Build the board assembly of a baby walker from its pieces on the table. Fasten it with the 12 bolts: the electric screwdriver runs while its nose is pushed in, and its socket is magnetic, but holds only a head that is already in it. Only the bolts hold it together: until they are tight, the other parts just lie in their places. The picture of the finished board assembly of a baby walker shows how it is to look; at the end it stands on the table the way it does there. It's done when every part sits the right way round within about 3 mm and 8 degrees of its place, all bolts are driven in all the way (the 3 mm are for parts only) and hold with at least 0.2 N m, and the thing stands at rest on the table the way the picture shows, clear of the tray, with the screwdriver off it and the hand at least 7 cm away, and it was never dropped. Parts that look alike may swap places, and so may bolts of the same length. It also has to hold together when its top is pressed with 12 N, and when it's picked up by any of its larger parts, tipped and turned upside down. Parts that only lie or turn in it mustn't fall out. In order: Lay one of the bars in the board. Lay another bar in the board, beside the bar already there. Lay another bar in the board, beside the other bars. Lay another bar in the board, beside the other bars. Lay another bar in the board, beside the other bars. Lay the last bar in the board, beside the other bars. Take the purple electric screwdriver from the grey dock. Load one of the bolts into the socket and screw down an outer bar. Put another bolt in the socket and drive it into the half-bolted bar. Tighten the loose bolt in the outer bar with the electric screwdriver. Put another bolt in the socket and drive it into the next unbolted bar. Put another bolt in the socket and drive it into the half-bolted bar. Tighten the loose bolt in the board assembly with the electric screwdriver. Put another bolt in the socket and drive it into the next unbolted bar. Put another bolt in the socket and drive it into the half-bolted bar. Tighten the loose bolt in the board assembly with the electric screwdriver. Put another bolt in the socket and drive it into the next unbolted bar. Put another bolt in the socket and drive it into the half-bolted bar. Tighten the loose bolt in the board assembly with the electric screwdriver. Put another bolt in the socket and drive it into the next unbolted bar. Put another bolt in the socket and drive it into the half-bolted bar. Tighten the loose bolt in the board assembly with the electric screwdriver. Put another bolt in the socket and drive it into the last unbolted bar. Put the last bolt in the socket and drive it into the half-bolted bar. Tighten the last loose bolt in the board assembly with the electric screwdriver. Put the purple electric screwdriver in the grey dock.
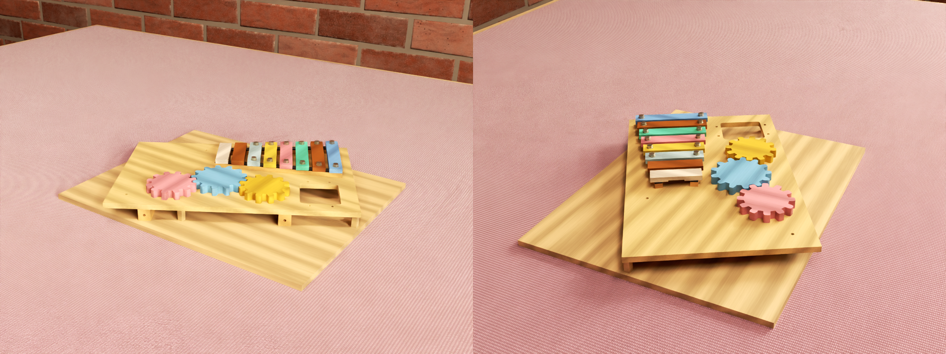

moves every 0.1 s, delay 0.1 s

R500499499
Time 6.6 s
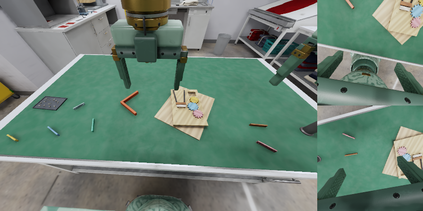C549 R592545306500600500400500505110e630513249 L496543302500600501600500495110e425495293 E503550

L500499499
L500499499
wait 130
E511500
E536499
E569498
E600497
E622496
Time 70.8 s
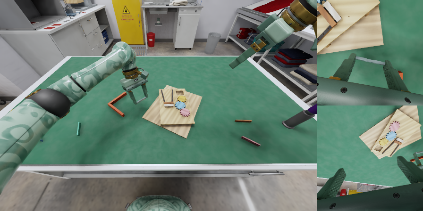C549 R573546341473591532423500436110e625525269 L480599344513598486421501439059e424557300 E500550

L524501506525515516500
L526500507525515514500
L528499507526515512500
L528499507527515511500
L527499507527515510500
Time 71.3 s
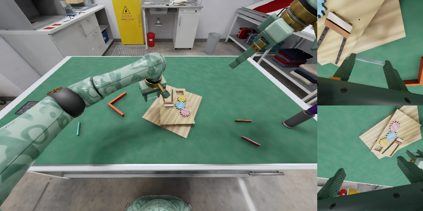C549 R573546341473591532423500436110e625525269 L493600347491595529408502462059e433558301 E500550

L527500507527515508500
L527501507527515506500
L527502506527514505500
L525506503524512504500
L520510501518510502500
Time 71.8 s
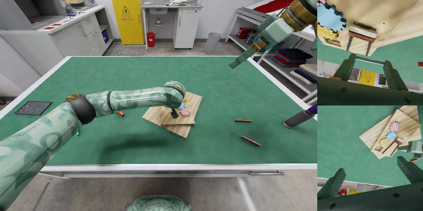C549 R573546341473591532423500436110e625525269 L510600351494564576400501491059e442565299 E500550

L510515500510506501500
L502518499
L500512499
hold
L499500499500500500500
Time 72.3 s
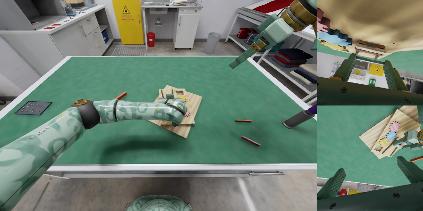C549 R573546341473591532423500436110e625525269 L513607351497557582400501496059e443568298 E500550

hold
hold
hold
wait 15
L501501502
L504506506499501500500
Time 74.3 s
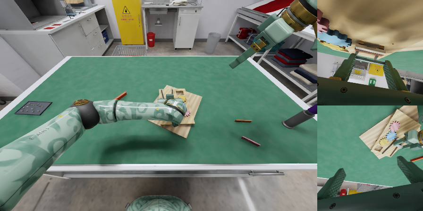C549 R573546341473591532423500436110e625525269 L513607352497557582400501496059e443568298 E500550

L505508506
L502507502
L500505499
hold
hold
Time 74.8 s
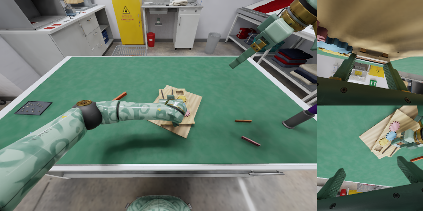C549 R573546341473591532423500436110e625525269 L514610353498558581400501497059e444568298 E500550

hold
hold
L500499500
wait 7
L500500499500500500514
L500500499500500500509
hold
hold
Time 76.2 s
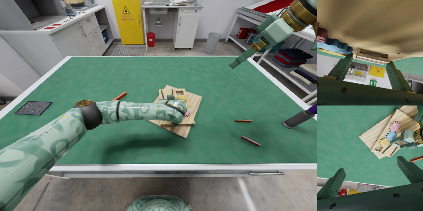C549 R573546341473591532423500436110e625525269 L514611353498558581400501497068e444568298 E500550

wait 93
L500499500
L500492499
L501482498
L500476497
L499472496
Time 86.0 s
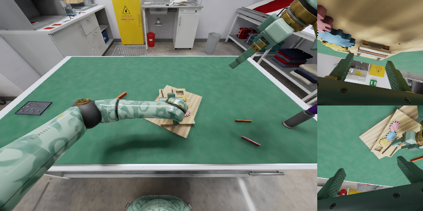C549 R573546341473591532423500436110e625525269 L514606353498558581400501497068e444567298 E500550

L498474496
L499477497
L499485498
L500494499
hold
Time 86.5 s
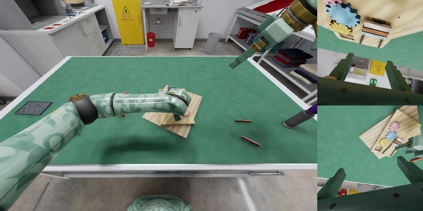C549 R573546342473591532423500436110e625525269 L514595351498558581400501497068e443564300 E500550

hold
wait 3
R500499499
R500494499 L500495501
R500485498 L500487500501500500500e500493493
R499478497501500500500 L499479499e501487488
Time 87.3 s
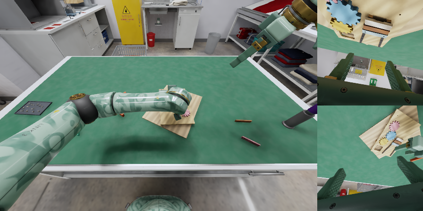C550 R573545342473591532423500436110e625524269 L514594352498558582400501497068e443564299 E500550

R499473497 L499473498e502479485
R500471498 L500471499e502476485
R500470500 L500470500e503474484
R500471501 L500471500e503473482
R499474500 L500474499e503475481
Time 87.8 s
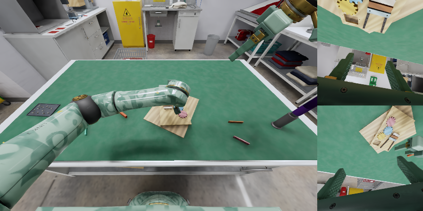C549 R573542348473590533423500436110e622522274 L514591359498558582400501497068e444565301 E500550

R499479500500500500500e494488502 L500480499e503480481
R500487501 L499487500e503488482
Re497498502 Le503498485
L500500500
R500501500 L500501500500500500500
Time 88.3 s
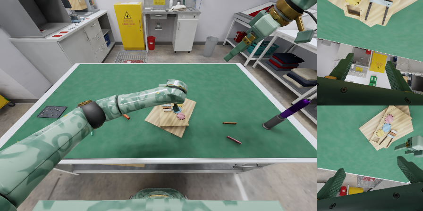C549 R573547353472590533424500436110e620529279 L514596364498558582400501497068e446571299 E500550

hold
R500498500500500500500 L500497500
hold
hold
hold
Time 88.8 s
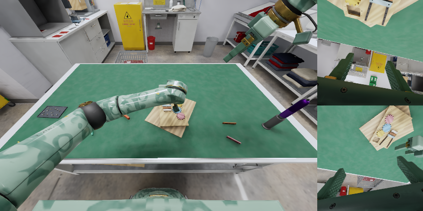C549 R573547353473590533424500436110e620529279 L514596363498558582400501497068e446571299 E500550

B500503500
B500512500
B500523500
B500535500
B499545500
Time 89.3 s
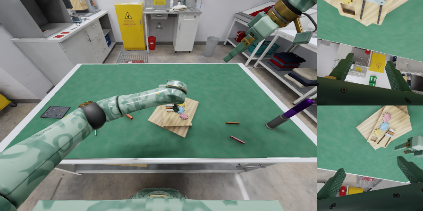C549 R573547353472590533424500436110e622529279 L514596363498558582400500497068e447571299 E500550

B499552500
B500558500
B500560500
B499559501
B499556501
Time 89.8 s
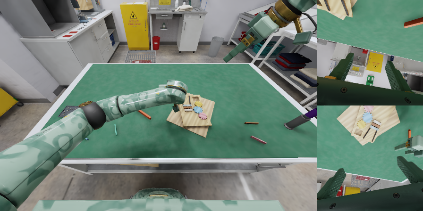C549 R573547353473590533424500436110e621529279 L514596363498558582400501497068e446571299 E500550

B500550500
B500542500
L501500500 B499531500
B500518500
hold
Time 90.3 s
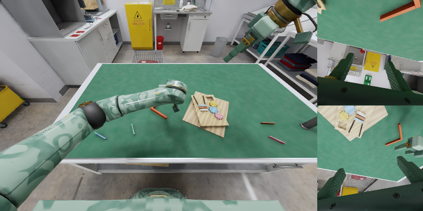C549 R573547353473590533423500436110e621529279 L514596363498558582400501497068e446571299 E500550

hold
hold
hold
hold
hold
